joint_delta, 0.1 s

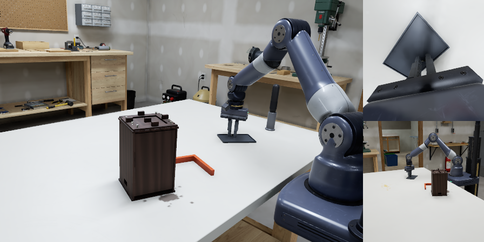R joints 23 52 71 0 57 -135, 550 -212 15, -1 0 -100, 93 37 -1, 14. Torso joints 405. Base. Camera -118 867 436, 64 -71 -29, -73 -68 6

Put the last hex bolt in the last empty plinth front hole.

R501497497500506499486 B500500500
